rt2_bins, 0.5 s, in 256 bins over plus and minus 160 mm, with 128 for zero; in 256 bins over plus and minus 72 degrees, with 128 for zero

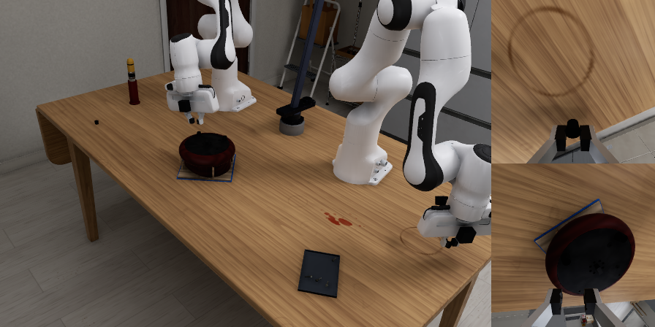R 429 -61 155, 0 23 -97, -26 94 22, 24. L 212 781 59, 0 -5 -100, -82 57 -3, 15. Camera 1236 1090 859, -57 -63 -53, -75 66 3

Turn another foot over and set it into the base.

0 152 129 153 162 166 78 177 195 77 154 106 130 137 221
